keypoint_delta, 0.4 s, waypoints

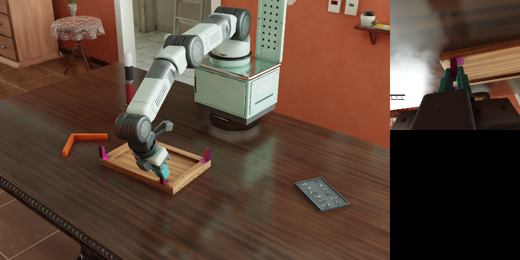R -100 744 1179, 28 87 41, -81 -1 58, 12. Camera 815, 0 46 89, 100 0 0

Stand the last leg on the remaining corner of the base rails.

R521501499489501505509501491
